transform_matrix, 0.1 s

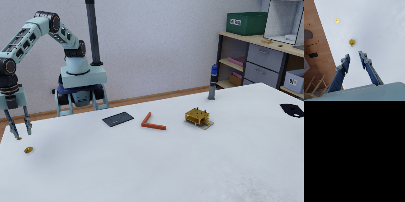R 592 -287 126, -1 1 -100, -7 100 1, 36. Base. Camera 1581 -81 663, -85 32 -43, 36 93 -1
matrix: -0.997 -0.073 -0.010 0.592 -0.073 0.997 0.013 -0.287 0.009 0.013 -1.000 0.126; gripper: 0.036
base: 0.000 0.000 0.000

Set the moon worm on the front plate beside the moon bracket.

matrix: -0.995 -0.062 -0.074 0.586 -0.066 0.996 0.057 -0.293 0.070 0.062 -0.996 0.111; gripper: 0.025
